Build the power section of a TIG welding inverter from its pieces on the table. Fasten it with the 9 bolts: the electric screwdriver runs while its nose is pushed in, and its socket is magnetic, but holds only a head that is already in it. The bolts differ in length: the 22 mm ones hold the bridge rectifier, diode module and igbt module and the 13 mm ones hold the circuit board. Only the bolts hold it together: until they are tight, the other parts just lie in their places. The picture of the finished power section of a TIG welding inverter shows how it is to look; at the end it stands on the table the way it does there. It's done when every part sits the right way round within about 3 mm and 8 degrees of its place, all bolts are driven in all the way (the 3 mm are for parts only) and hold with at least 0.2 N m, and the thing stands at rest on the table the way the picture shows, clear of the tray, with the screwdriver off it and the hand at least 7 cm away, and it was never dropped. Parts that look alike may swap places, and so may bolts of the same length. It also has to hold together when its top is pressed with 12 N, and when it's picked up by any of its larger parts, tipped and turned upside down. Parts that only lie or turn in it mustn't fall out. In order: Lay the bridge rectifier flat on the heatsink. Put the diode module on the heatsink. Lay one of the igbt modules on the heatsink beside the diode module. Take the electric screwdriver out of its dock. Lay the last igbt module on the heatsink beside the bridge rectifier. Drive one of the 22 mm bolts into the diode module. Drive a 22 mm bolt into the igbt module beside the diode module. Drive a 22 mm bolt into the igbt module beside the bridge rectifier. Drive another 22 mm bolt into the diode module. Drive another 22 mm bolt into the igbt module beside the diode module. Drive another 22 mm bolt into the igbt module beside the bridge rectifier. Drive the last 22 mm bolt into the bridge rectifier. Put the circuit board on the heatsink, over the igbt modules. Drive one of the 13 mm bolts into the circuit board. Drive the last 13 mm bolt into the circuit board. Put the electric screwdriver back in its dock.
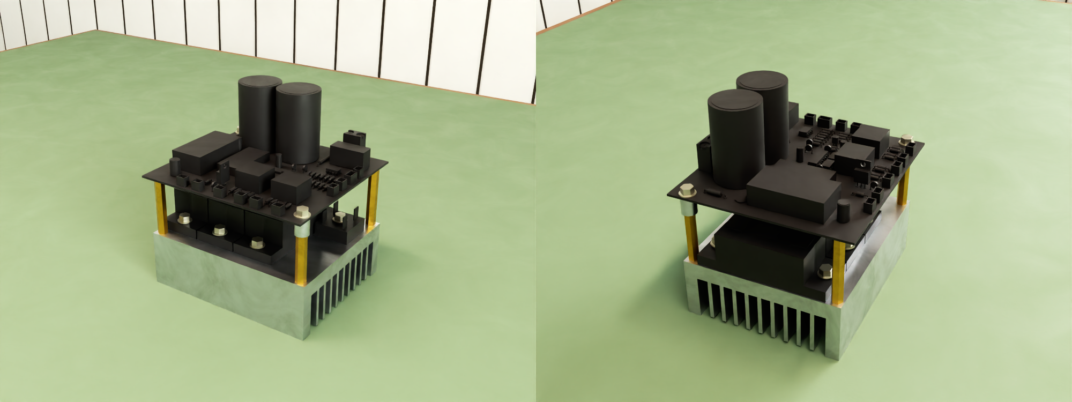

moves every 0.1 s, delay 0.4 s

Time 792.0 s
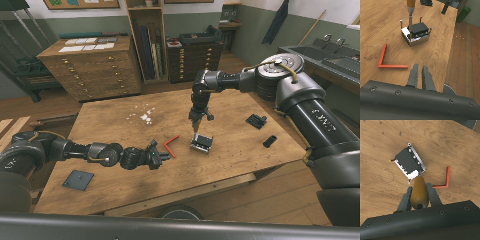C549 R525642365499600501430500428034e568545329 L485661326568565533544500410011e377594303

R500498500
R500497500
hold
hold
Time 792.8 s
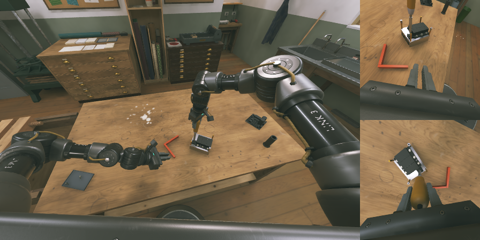C549 R525643365499600500430500428034e568546329 L485661325568565533544500410011e377594302

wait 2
R500498499
R499497499
R500497499
R500498499
R501500499
R501502499
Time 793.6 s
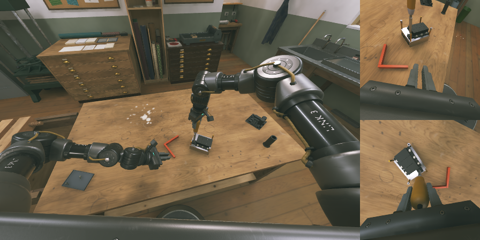C549 R525643365499600501430500428034e568546329 L485661326568565534544500410011e377594303

R501503499
R500504499
R500504500
R500505500
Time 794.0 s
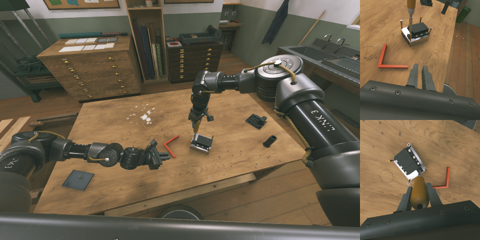C549 R525643365499600501430500428034e568546329 L485661326568565534544500410011e377594303

R500504500
R500504499
hold
hold
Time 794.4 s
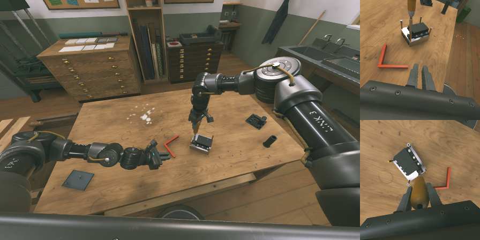C549 R525645365499600501430500428034e568548329 L485661326568565533544500410011e377594303

hold
hold
R500499500
hold
